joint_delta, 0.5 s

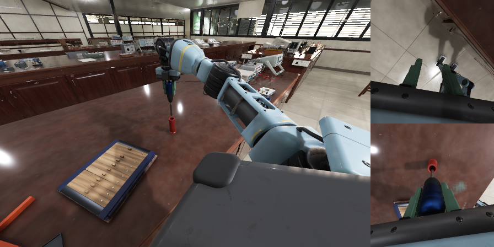R joints 129 46 -83 41 -97 105 -116, 607 -534 277, 0 0 -100, -94 -35 0, 35. L joints 59 112 -39 135 99 -73 52, 300 440 161, 0 0 -100, 34 -94 -1, 40. Torso joints 385. Base. Head -54 37. Camera 173 -71 541, 47 -65 -60, -81 -58 0

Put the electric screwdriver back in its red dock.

R453526504547508461522490 L500501499500500501499500 B500500500 E501500
